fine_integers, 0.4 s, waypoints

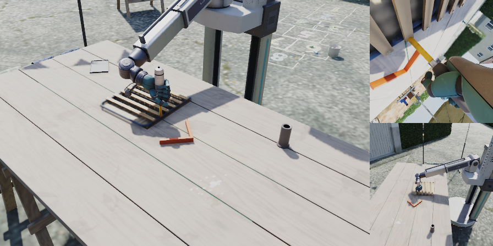R 726 316 119, 43 89 -13, -88 37 -31, 0, tips 37 65 101, 19 32 73, 5 29 74, -8 26 69, -21 27 69. Base. Camera 1573 1208 853, -61 -56 -56, -68 73 1
72551,31584,11914,-11465,13072,6009,0,3666,6538,10145,1892,3169,7348,538,2909,7418,-840,2576,6911,-2113,2700,6917,0,0,0

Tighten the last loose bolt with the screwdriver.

72144,33001,11223,-12876,13468,4780,0,3499,6944,9926,1935,3067,6348,541,2957,7090,-915,2880,5311,-1715,2800,5018,0,0,0
